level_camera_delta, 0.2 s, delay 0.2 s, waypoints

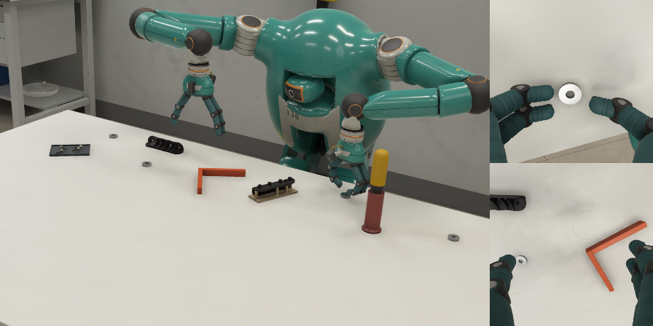R -102 644 1819, 0 100 0, 90 0 -43, 126, tips 0 -75 146, 12 74 147, -12 74 147. L 305 755 1662, 0 100 0, -58 0 82, 35, tips 0 27 129, 12 -25 130, -12 -25 130. Base. Camera 772, 2 38 92, 100 -5 0

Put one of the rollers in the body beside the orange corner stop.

R501500500500500500500 L501502499500500500503t500501500i500498500m500498500 B500500500
